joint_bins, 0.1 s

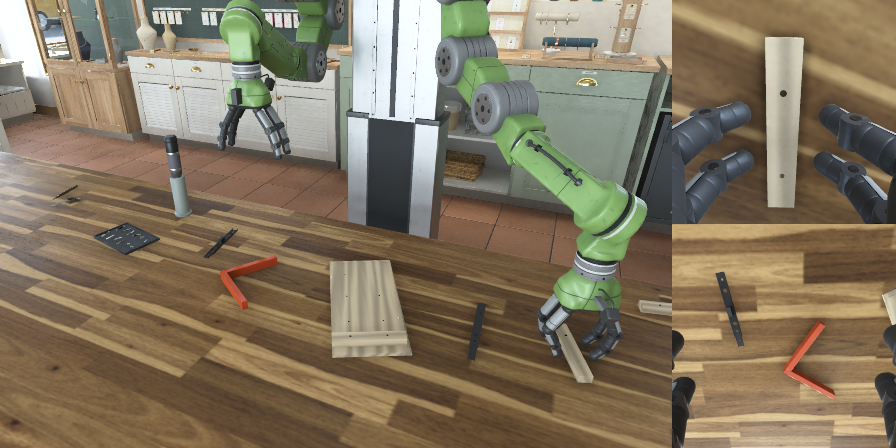R joints -4 -61 96 83 105 165 19, 346 -178 257, 0 0 -100, 0 100 0, 126, tips 18 -74 147, 18 74 147, -18 74 147, -18 -74 147. L joints 41 11 45 23 29 -95 97, 446 521 23, 0 0 -100, 34 -94 0, 44, tips 18 30 146, 18 -30 146, -18 -29 146, -18 30 146. Torso joints 768. Base. Camera 1195 436 589, -80 -39 -46, -43 90 -1

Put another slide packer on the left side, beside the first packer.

128 128 128 128 128 128 128 255 128 128 128 128 128 128 128 128 128 128 128 128 128 129 126 128 127 130 127 89 128 128 128 128 128 128 128 128 128 128 128 128 128 128 128 128
